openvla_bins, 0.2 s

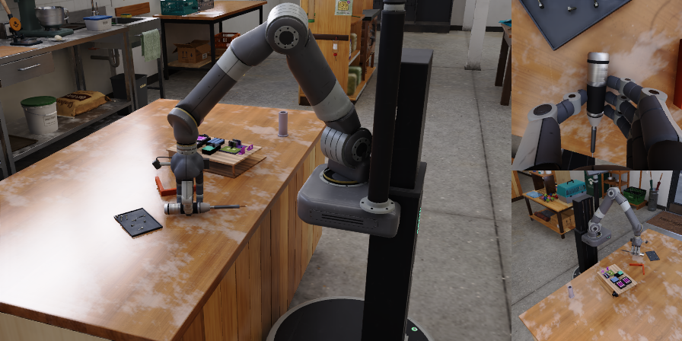R -204 105 1585, -1 92 39, -5 -39 92, 27, tips 0 -27 176, 30 24 178, 0 23 178, -30 23 178. Base. Camera 751, -2 -92 -39

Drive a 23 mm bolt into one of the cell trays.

128 131 131 128 128 127 21 128 128 128 128 128 128 128 128 128 128 128 128 128 128 128
